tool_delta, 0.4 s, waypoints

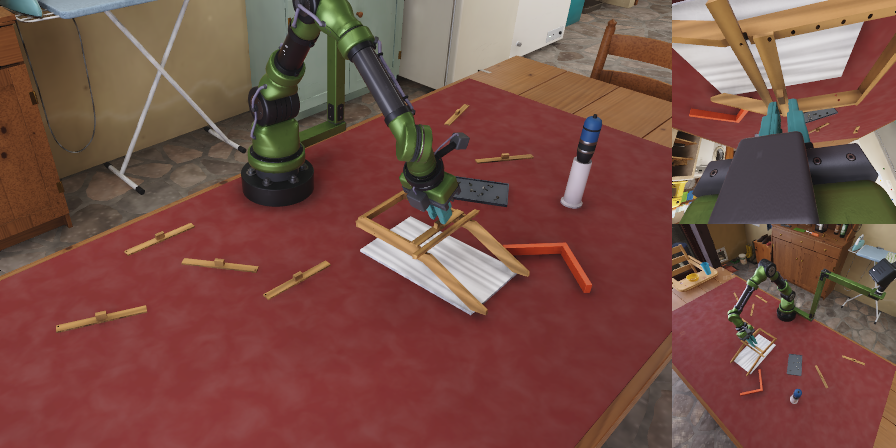R 204 658 965, 34 87 36, -73 1 68, 14. Camera 771, 0 58 82, 100 -1 0

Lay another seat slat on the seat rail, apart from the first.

R446530498486508471506
